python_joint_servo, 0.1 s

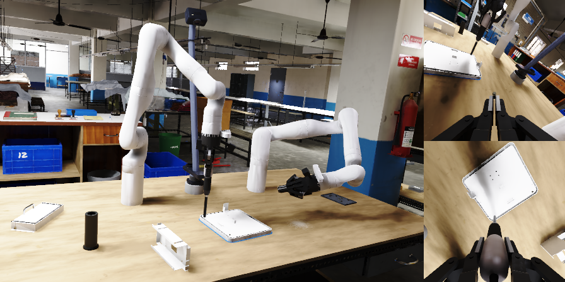R joints 28 13 -14 113 5 54 16, 328 -111 206, 1 -1 -100, 87 -50 1, 34. L joints -50 73 -46 97 -7 76 101, 356 253 110, -48 -83 -28, -81 30 50, 3. Camera 1456 -725 551, -86 47 -18, 47 88 8
right.servo_j([0.482, 0.226, -0.251, 1.972, 0.084, 0.948, 0.272])
right.gripper.move(0.034)
left.servo_j([-0.866, 1.282, -0.805, 1.694, -0.120, 1.324, 1.759])
left.gripper.move(0.003)

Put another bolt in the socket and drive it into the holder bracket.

right.servo_j([0.481, 0.231, -0.251, 1.985, 0.085, 0.927, 0.271])
right.gripper.move(0.000)
left.servo_j([-0.873, 1.388, -0.877, 1.703, -0.098, 1.296, 1.915])
left.gripper.move(0.004)
